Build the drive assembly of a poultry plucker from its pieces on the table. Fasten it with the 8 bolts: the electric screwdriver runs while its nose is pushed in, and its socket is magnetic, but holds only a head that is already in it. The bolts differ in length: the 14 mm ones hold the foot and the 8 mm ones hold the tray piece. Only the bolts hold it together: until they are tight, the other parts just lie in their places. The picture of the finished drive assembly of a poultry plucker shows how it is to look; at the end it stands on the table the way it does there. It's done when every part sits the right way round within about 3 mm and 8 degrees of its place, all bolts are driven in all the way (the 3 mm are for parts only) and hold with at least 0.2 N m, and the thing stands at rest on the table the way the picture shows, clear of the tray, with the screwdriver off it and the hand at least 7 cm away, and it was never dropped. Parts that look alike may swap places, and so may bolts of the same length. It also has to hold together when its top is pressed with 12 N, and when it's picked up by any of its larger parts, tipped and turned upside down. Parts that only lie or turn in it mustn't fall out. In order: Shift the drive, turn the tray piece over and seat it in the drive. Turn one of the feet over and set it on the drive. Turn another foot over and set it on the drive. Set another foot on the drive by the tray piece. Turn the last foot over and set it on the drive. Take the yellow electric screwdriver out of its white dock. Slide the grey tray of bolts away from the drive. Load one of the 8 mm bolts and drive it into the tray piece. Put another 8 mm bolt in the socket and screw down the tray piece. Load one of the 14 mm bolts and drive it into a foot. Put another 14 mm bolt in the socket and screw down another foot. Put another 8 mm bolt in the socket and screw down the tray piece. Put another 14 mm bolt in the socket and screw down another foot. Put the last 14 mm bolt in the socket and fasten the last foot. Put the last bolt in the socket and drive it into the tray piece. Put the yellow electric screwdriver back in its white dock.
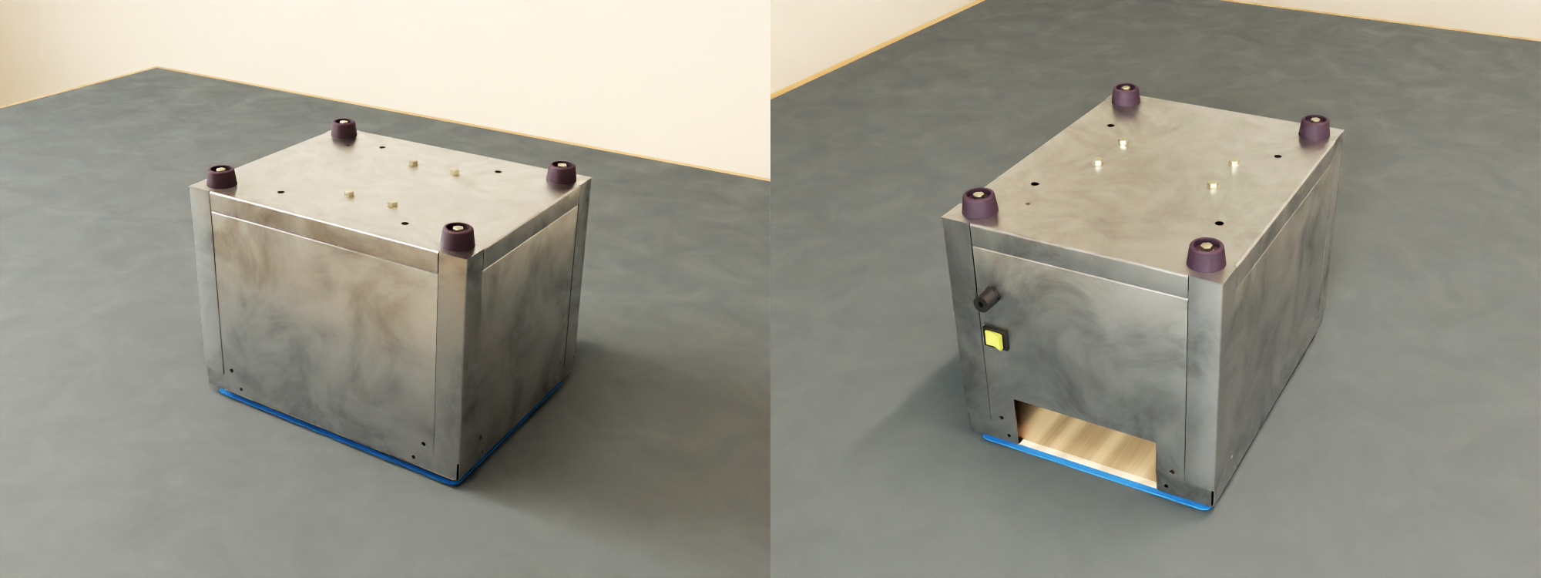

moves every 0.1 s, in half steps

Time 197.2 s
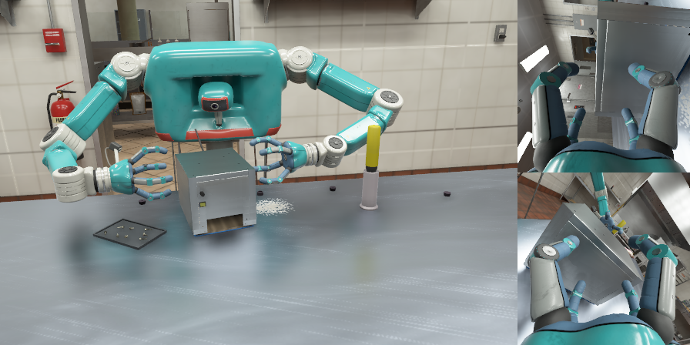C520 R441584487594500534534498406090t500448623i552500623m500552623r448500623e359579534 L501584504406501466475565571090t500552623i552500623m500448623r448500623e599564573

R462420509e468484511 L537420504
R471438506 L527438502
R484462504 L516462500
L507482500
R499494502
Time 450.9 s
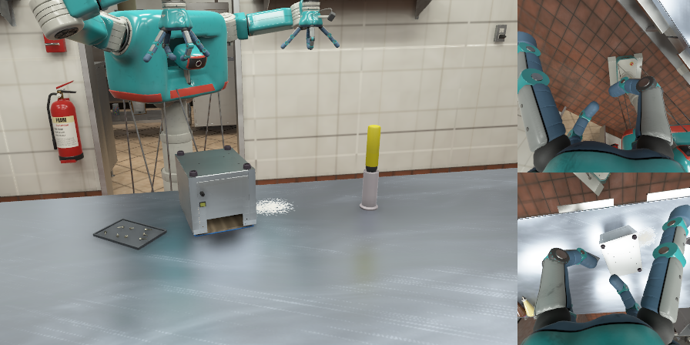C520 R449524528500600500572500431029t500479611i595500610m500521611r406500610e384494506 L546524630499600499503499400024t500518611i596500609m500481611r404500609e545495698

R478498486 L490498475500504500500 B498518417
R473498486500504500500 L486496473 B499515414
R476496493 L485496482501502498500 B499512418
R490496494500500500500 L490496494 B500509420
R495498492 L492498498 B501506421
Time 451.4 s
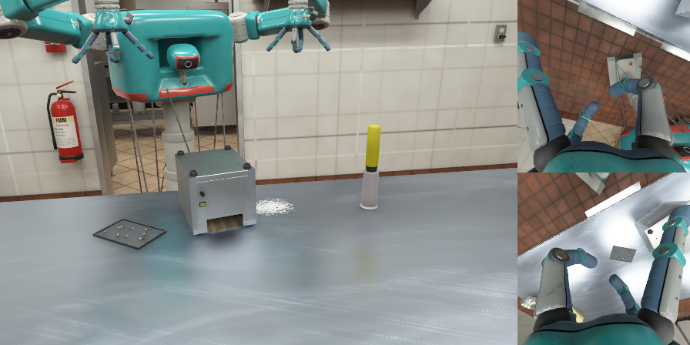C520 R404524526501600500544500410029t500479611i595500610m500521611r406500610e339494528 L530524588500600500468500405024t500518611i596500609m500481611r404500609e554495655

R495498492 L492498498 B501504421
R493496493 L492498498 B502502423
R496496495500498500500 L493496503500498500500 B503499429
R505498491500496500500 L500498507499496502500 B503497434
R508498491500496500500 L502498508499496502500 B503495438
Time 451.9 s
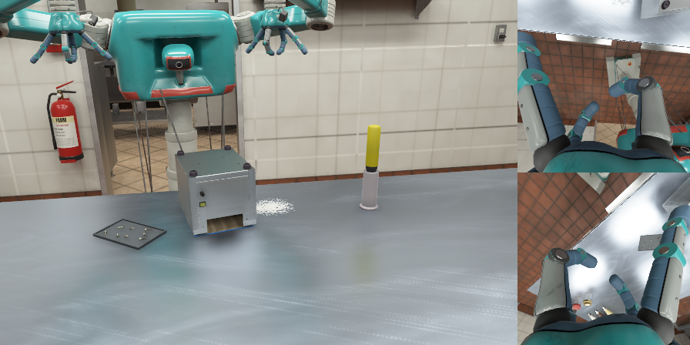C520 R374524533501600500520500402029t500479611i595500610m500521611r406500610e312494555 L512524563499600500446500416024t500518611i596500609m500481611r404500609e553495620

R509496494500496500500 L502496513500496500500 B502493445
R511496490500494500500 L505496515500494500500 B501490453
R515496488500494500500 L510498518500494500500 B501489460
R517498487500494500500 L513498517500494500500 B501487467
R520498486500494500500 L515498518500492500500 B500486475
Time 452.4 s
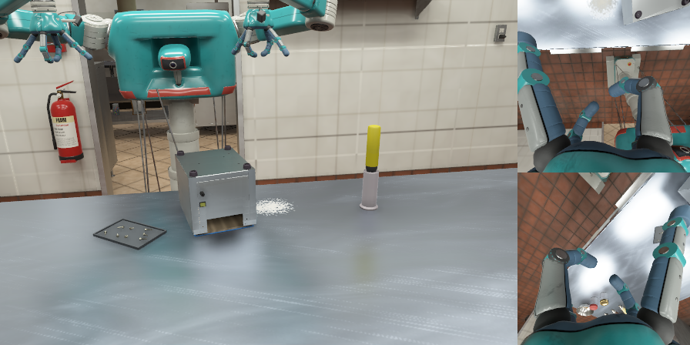C520 R361524538501600500510500400029t500479611i595500610m500521611r406500610e302495572 L501524552500600500437500422024t500518611i596500609m500481611r404500609e551495600

R522496487499492502500 L516496519500492500500 B499485483
R522494490499492502500 L517496522500494500500 B499484488
R520496491500494500500 L515496521500494500500 B501483493
R515498491500496500500 L513498517500494500500 B508483498
R513498489500496500500 L513498513500496500500 B521482504
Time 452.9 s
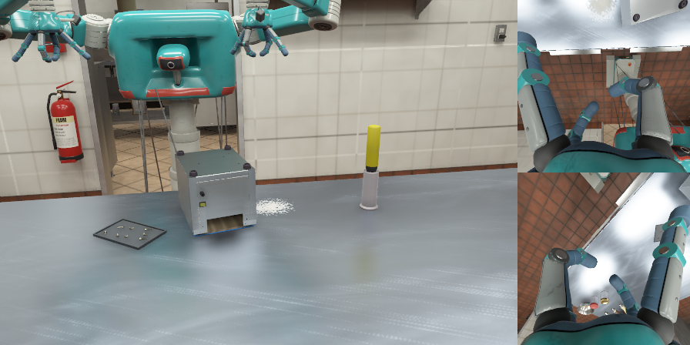C520 R360523536500600500509500400029t500479611i595500610m500521611r406500610e304496572 L500524550499600500437499422024t500518611i596500609m500481611r404500609e553495595

R520502482500494500500 L517498510500496500500 B535483516
R532502475500492500500 L525500508502492501500 B546484521
R529500480500494500500 L524502510 B554485522
R516496493500496500500 L513498513500496500500 B557486522
R507496500 L505494510 B557487523
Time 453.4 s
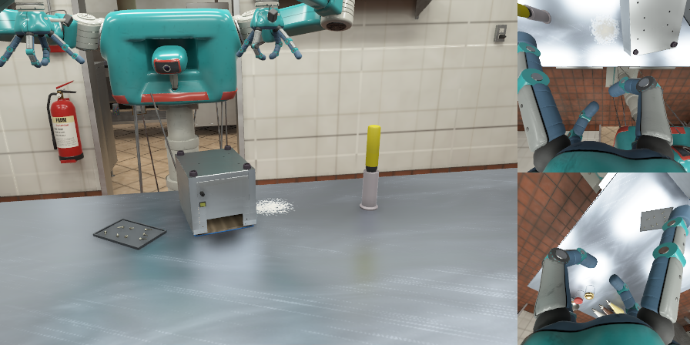C520 R368524505500600500514500401029t500479611i595500610m500521611r406500610e311496544 L508524526499600500441499420024t500518611i596500609m500481611r404500609e559494574

R507496504 L505494508 B553488523
R508496502 L507496504 B545489523
R507494504 L506496506 B533489524
L504496509 B518489524
R503494511 L504494512
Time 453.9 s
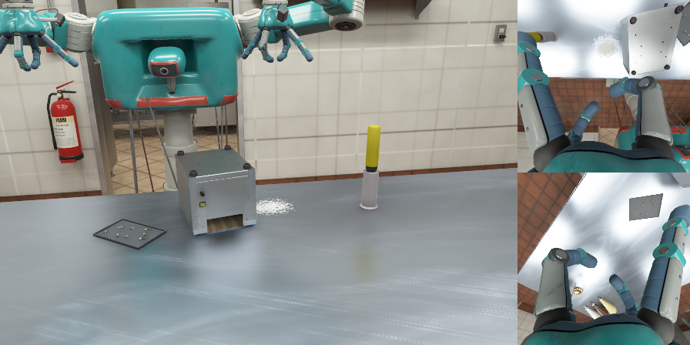C520 R374524486500600500517500401029t500479611i595500610m500521611r406500610e315496522 L513524511499600500443500418024t500518611i596500609m500481611r404500609e563494557

R502494513 L502494508
R488496512500504500500 L491498492500504500500
R476500509501506498500 L482498480501506498500
R480500509e481494516 L484498483
R489496510500502500500 L493496496500502500500e494498491
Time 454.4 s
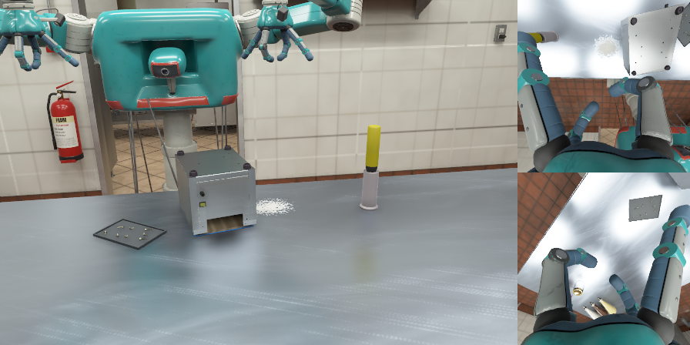C520 R373524488501600500516500401029t500479611i595500610m500521611r406500610e314496521 L512524509500600500442500419024t500518611i596500609m500481611r404500609e561495557

R495494509499502502500 L496496502
L496496500
R497502501 L497500498500502500500
hold
L501496503500498500500 B500500500
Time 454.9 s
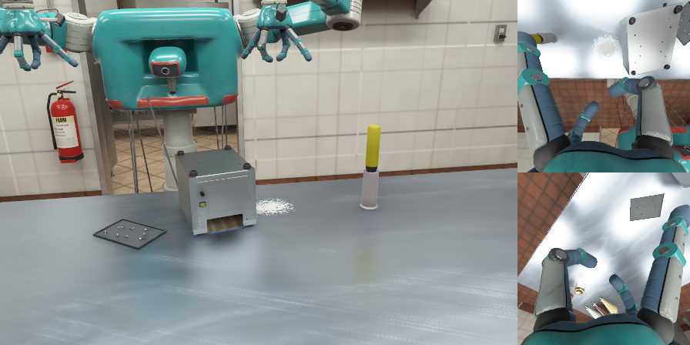C520 R372524488500600500515500401029t500479611i595500610m500521611r406500610e313495521 L511524509500600500441500420024t500518611i596500609m500481611r404500609e561494557

hold
hold
hold
hold
hold
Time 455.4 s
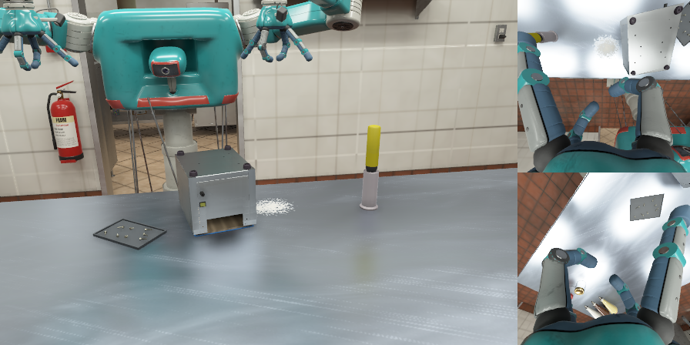C520 R372524488500600500515500401029t500479611i595500610m500521611r406500610e313495521 L511524509500600500442500419024t500518611i596500609m500481611r404500609e561494557

hold
hold
hold
hold
hold
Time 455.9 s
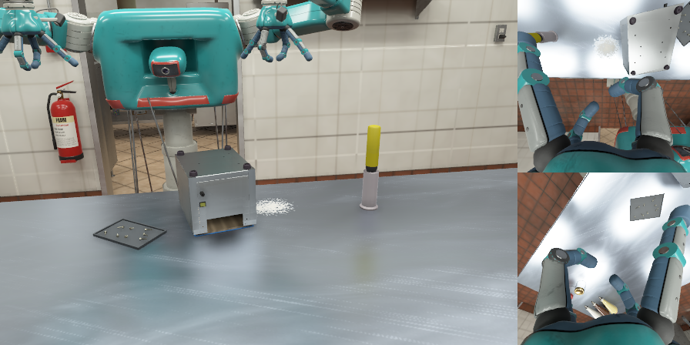C520 R372524488500600500515500401029t500479611i595500610m500521611r406500610e313495521 L511524509500600500442500419024t500518611i596500609m500481611r404500609e561494557

hold
hold
hold
hold
hold
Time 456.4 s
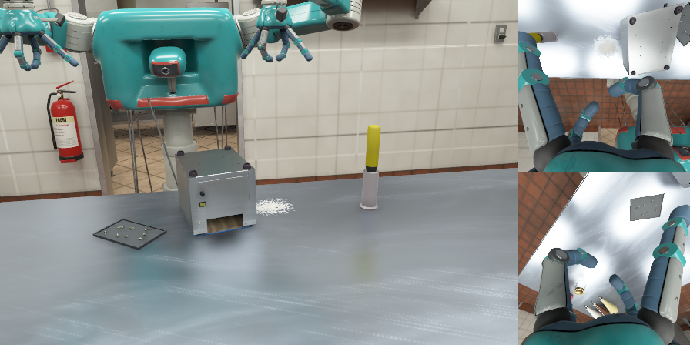C520 R372524488500600500515500401029t500479611i595500610m500521611r406500610e313495521 L511524509500600500442500419024t500518611i596500609m500481611r404500609e561494557

hold
hold
hold
hold
hold
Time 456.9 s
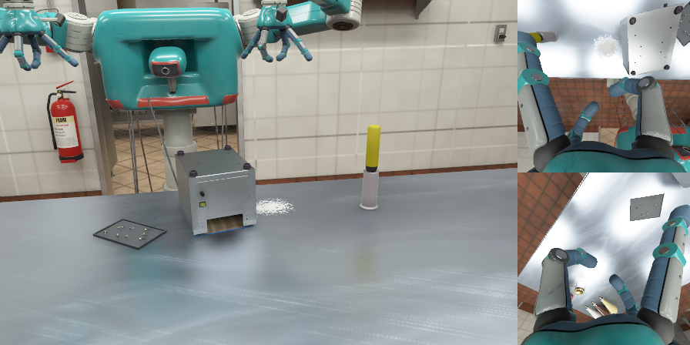C520 R372524488500600500515500401029t500479611i595500610m500521611r406500610e313495521 L511524509500600500442500419024t500518611i596500609m500481611r404500609e561494557

hold
hold
hold
hold
hold
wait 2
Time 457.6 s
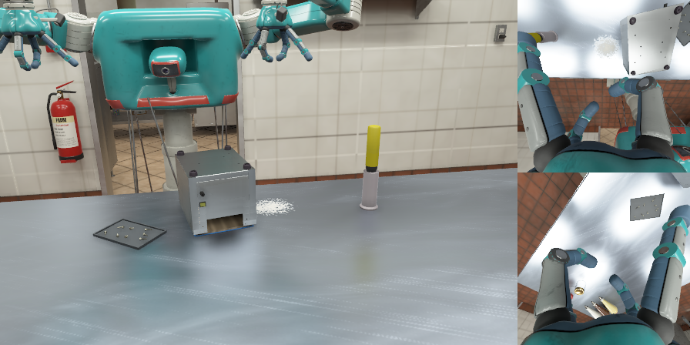C520 R372524488500600500515500401029t500479611i595500610m500521611r406500610e313495521 L511524509500600500442500419024t500518611i596500609m500481611r404500609e561494557

hold
hold
hold
hold
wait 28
Lt500502502m500499502r500500499
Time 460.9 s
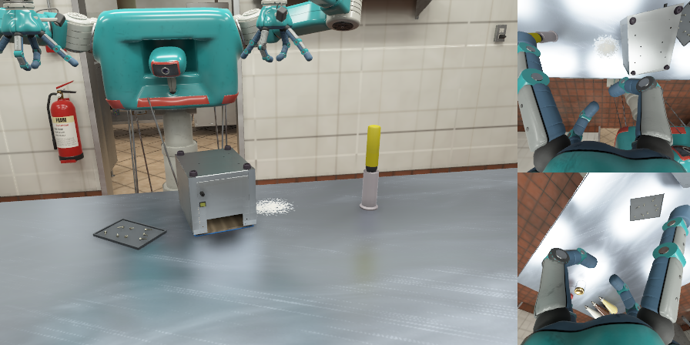C520 R372524488500600500515500401029t500479611i595500610m500521611r406500610e313495521 L511524509500600500442500419024t500518611i596500609m500481611r405500609e561494557

Lt500512509i495500505m500489509r505500504
Lt500529514i487500510m500469514r513500509
Lt500544511i480500513m500456511r518500511
Lt500541504i481500511m500460504r516500509
Lt500528498m500472498r509500504
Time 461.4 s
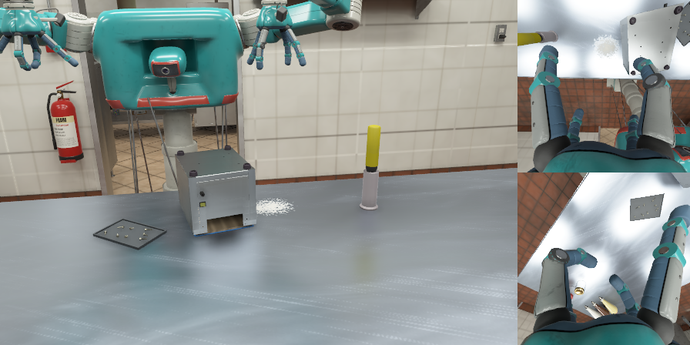C520 R372524488500600500515500401029t500479611i595500610m500521611r406500610e313495521 L511524509500600500442500419114t500565626i577500622m500437626r427500624e561494557

Lr503500500
Lr499500498
Lr497500497
Lr496500497
hold
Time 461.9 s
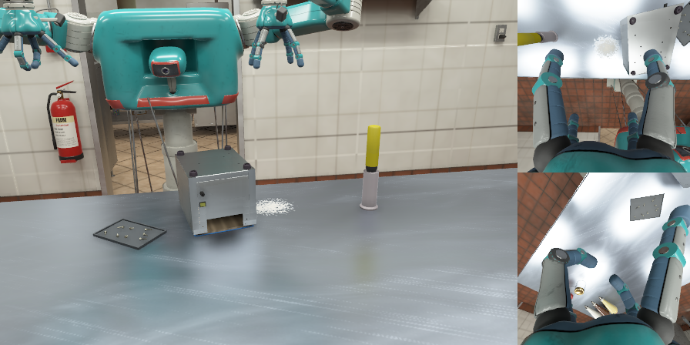C520 R372524488500600500515500401029t500479611i595500610m500521611r406500610e313495521 L511524509500600500442500419126t500573623i573500623m500428623r429500624e561494557

hold
hold
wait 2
R502496501t500502500m500497500r498500498 L501498503
R506508501500490500500t500511500m500489500e501498498 L512500503500492500500e507492511
R513524501500478500500t500502499i501500499m500497498e502494501 L528504501500482500500e513482524
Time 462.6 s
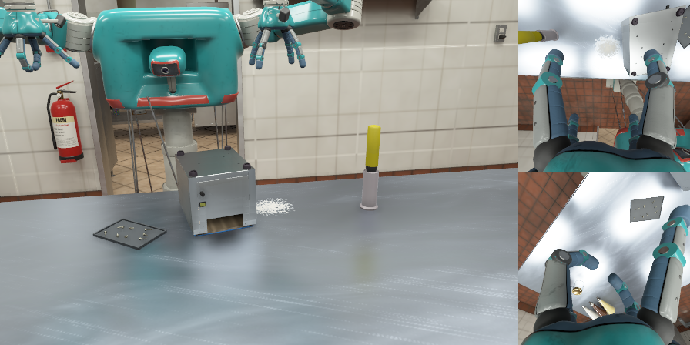C520 R373526488500600500520500402018t500485611i595500610m500516612r406500611e313495521 L513525509500600500445500417126t500573623i573500623m500428623r427500623e561494558

R526548500500458500500t500504497i499500501m500492495r500500499e507496497 L553512497500464500500e522472541
R534570498500440500500t500507495i497500503m500488492r502500502 L578520496500448500500
R541582495500428500500t500509495i494500505m500487493r505500504e521534480 L593520494498438499500
R544592494500422500500t500507498i493500505m500491496r505500504 L599526495500434500500e523502547
R544590494500420500500t500504499i494500505r505500503 L599530495500434500500
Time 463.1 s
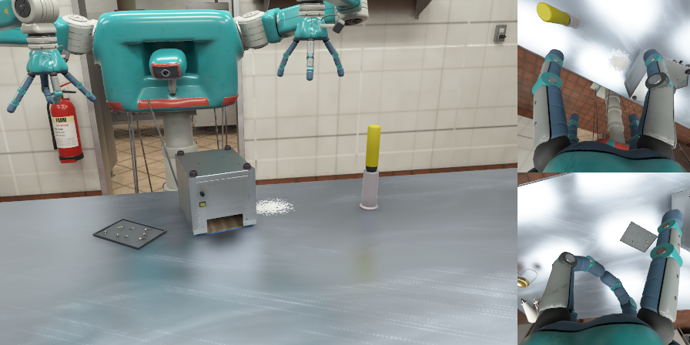C520 R384547486500600501573501431000t500492606i588500615m500504604r411500615e318500517 L536531507499600500494500400126t500573623i573500623m500428623r427500623e568491569

R545592495500420500500t500503500i495500503m500497500r504500503 L595534497498434499500
R544596497498420499500t500503499i495500503m500496499r503500502 L593546498501432498500
R543598496498420499500t500503499r504500503 L592550495501432498500
R541598495500420500500t500504499i495500503m500495498r502500501 L588552495498432499500
R541598495500420500500t500497504i511500492m500506505r492500493 L585554496498434499500
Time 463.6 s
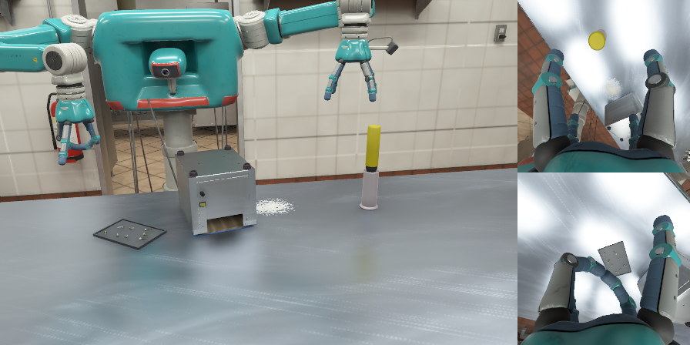C520 R394572484500600501600500492000t500494608i583500618m500504606r416500618e328516512 L558544506500600500550501413126t500573623i573500623m500428623r427500623e571494577

R537598492500420500500i513500490 L579558497500440500500
R537598490500420500500r489500492 L569564498500450500500
R537596490498420499500t500499501 L546570498499466497500
R536594494498420499500 L524572498499482497500
R534592498498426499500 L510576504
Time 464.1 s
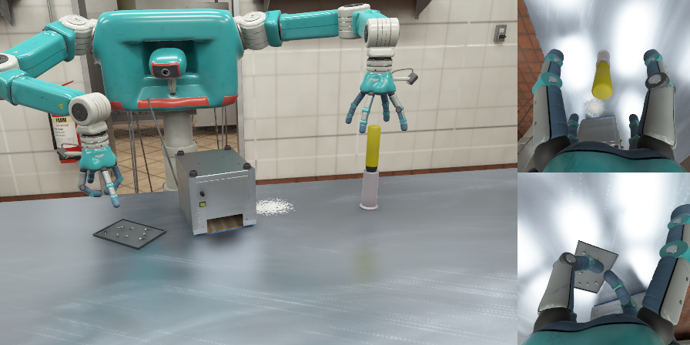C520 R406602482499600501574500567006t500491611i596500609m500509611r407500611e340529510 L574565505500600500580500440126t500573623i573500623m500428623r427500623e572502576

R530586497498434499500r497500497 L501578505500498500500
R522570499500450500500r497500497 L500572504
R513554501500470500500r497500497 L496560502
R507536504498486499500r498500498 L498542503
R504522505 L499528502
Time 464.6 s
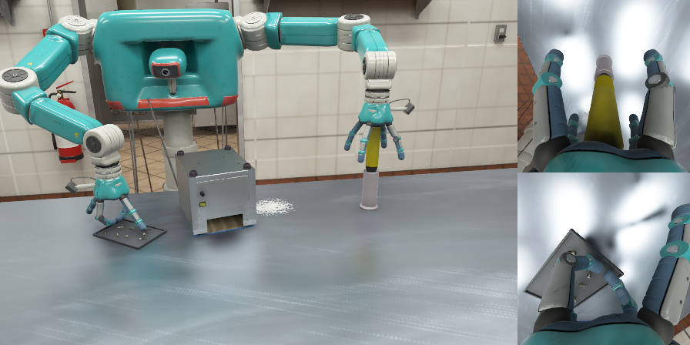C520 R410618482499600500548500588006t500491611i596500609m500509611r407500611e350538512 L574582505500600501580500440126t500573623i573500623m500428623r427500623e572509575

R501510503 L499514502
R499506502r498500498 L499508502
R493500503
R490498505r497500497
R489498507r496500496
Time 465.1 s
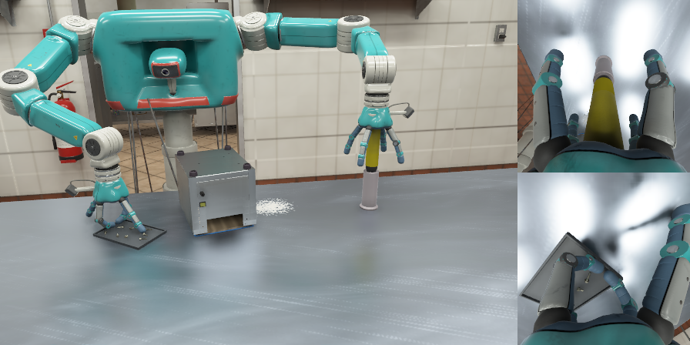C520 R410620482500600500548500588005t500491611i596500609m500509611r408500612e349539512 L574584505500600500580500440126t500573623i573500623m500428623r427500623e571511574

R487498511
R481498512r498500498
R477500514m500500501
R476500513
R474500512r495500496
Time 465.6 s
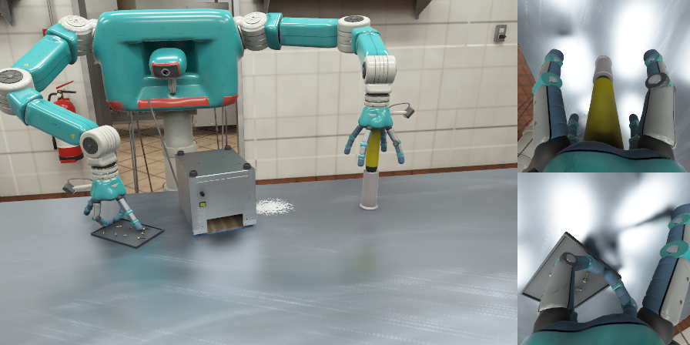C520 R408619484501600500548500588005t500491611i596500608m500509611r409500613e346539513 L574584505500600500580500440126t500573623i573500623m500428623r427500623e571511574

R473500514
R473500514
R474502512
R475502510
R476502513
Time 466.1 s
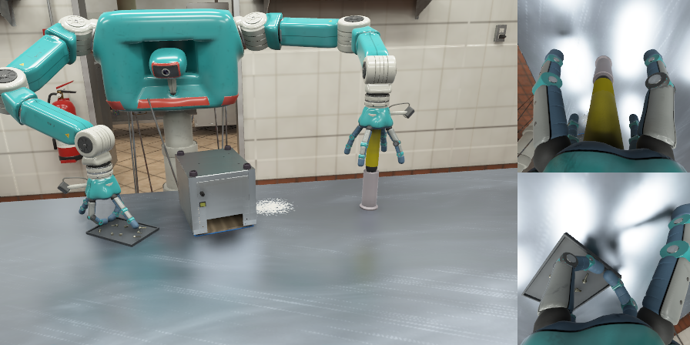C520 R403619485501600499548500588005t500491611i596500608m500509611r404500609e342539513 L574584505500600500580500440126t500573623i573500623m500428623r427500623e571511574

R474502512t500499501
R473502514m500501500
R473502514
R472502516
R470502514
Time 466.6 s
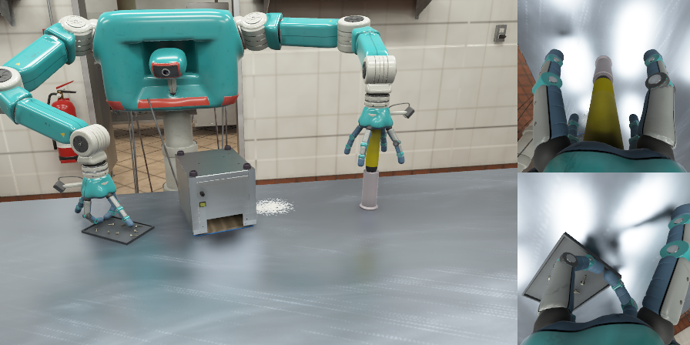C520 R400619488501600500548500588005t500491611i596500608m500509611r404500609e338538514 L574584505500600500580500440126t500573623i573500623m500428623r427500623e571511574

R473502514
R474500512
R476500513
R479500511t500499501
R489502507
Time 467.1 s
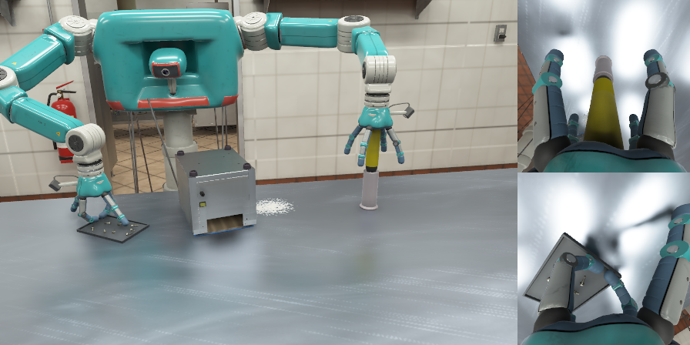C520 R396619489500600500548500588006t500491611i596500608m500510611r404500609e334538515 L574584505500600500580500440126t500573623i573500623m500428623r427500623e571511574

R495502504
R499496502
R503488499t500499502
R503478499
R504470500t500500501
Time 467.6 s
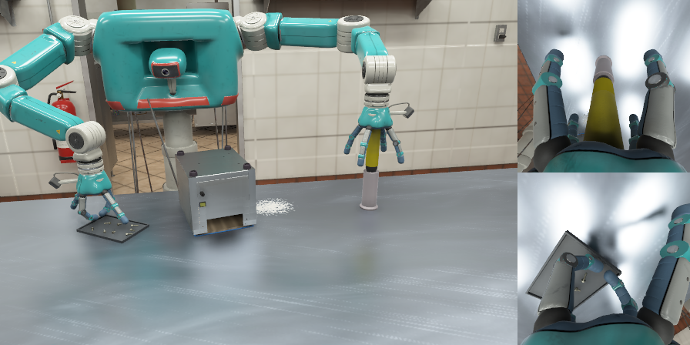C520 R397617489499600500548500587007t500490613i596500608m500510611r404500609e335537515 L574583505500600500580500440126t500573623i573500623m500428623r427500623e571511574

R503472499t500501499
R500478500
R500486500
hold
hold
R501496503
